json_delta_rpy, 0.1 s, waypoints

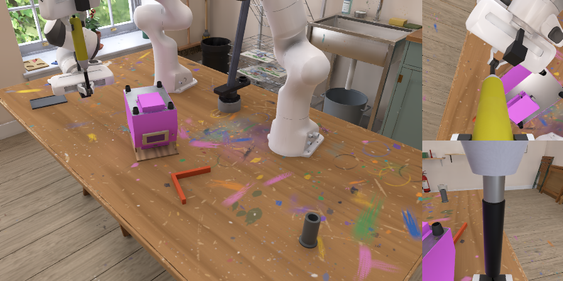R 579 -83 237, 21 97 -15, 98 -21 0, 1. L 583 -74 451, 0 0 -100, -93 -36 0, 34. Camera 1031 974 735, -58 -61 -54, -73 69 0

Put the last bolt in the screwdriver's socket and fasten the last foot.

{"right": {"position": {"x": -1.3, "y": -1.2, "z": 1.8}, "rotation": {"roll": -0.2, "pitch": -0.3, "yaw": 0.1}, "grip": 0.00}, "left": {"position": {"x": -0.2, "y": -0.4, "z": -2.7}, "rotation": {"roll": 0.1, "pitch": 0.0, "yaw": 10.0}, "grip": 0.00}}
